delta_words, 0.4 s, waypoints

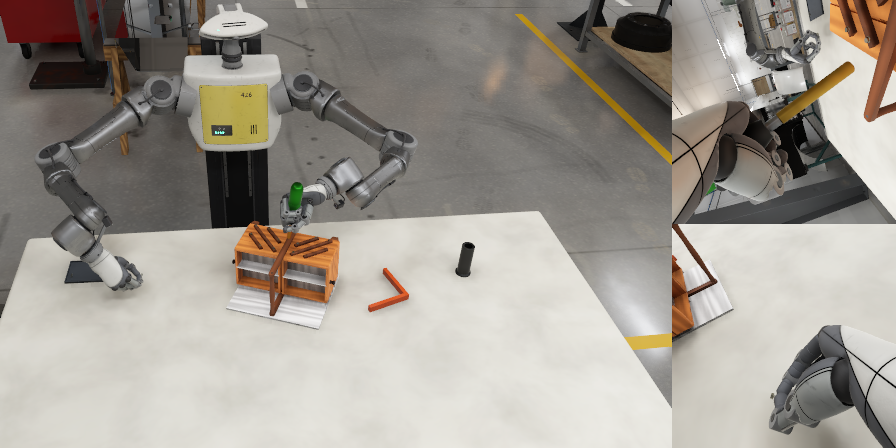R -502 1263 1390, 35 71 61, 51 40 -76, 0, tips 19 45 123, 20 57 124, 7 47 75, -11 44 67. L -69 1037 1324, -16 34 -93, 99 6 -15, 0, tips 23 -65 115, 22 -42 71, 6 -40 72, -11 -39 64. Base. Camera 1333, 3 60 80, 100 -5 0

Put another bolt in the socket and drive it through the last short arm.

R right 53 up 11 near 16 tipaway 7 cw 27 tipright 5 open 1t499503499i500497499m500500500r500500500 L left 73 down 22 near 60 tipaway 14 ccw 9 tipleft 6t502494495i500493490m500490493r499492494 B500500500
